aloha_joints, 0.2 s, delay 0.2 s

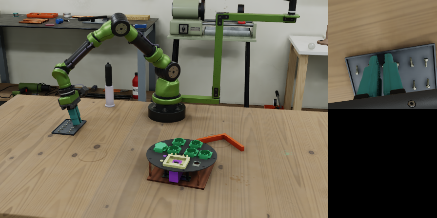R joints 46 41 -26 97 7 71 -12, 190 -356 787, 0 24 -97, 100 -3 0, 10. Camera 1726 242 1466, -92 -14 -36, -15 99 1
[0.800, 0.723, -0.456, 1.697, 0.115, 1.243, -0.209, 0.11]

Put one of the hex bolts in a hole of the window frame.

[0.802, 0.734, -0.453, 1.708, 0.135, 1.218, -0.203, 0.11]
